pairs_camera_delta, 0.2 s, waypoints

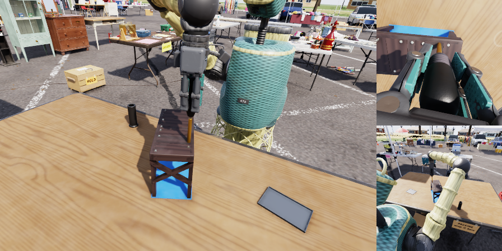R 9 -66 559, -5 85 52, -22 50 -84, 33. Base. Camera 564, 5 -85 -53

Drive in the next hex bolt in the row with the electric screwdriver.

position x=+0 y=+6 z=+3 rotation rx=+0.2 ry=+0.2 rz=-0.1 grip=-10 | base forward=+0 left=+0 turn_left=+0.0
